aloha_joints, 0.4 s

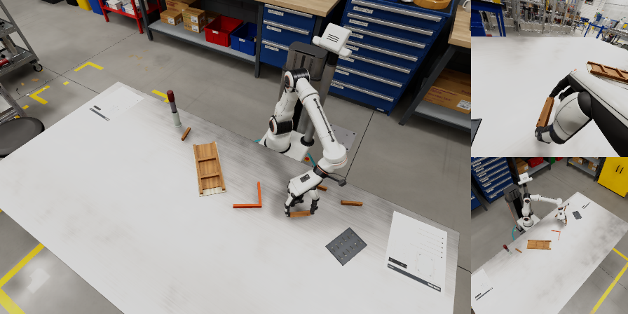R joints -48 5 104 -68 77 104, 552 316 792, 31 23 -92, 61 -79 1, 58, tips 22 12 176, 21 119 178, 9 64 89, -14 61 79, -31 59 72. Torso joints 179. Base. Camera 1155 350 1847, -53 -32 -78, -52 86 0
[-0.836, 0.085, 1.809, -1.181, 1.345, 1.813, 0.43, 0.022, 0.012, 0.176, 0.021, 0.119, 0.178, 0.009, 0.064, 0.089, -0.014, 0.061, 0.079, -0.031, 0.059, 0.072, 0.179, 0.000, 0.000, 0.000]

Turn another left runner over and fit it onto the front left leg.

[-0.840, 0.121, 1.726, -1.207, 1.421, 1.542, 0.32, 0.022, 0.029, 0.175, 0.022, 0.102, 0.177, 0.009, 0.064, 0.088, -0.015, 0.061, 0.080, -0.031, 0.059, 0.072, 0.179, 0.000, 0.000, 0.000]
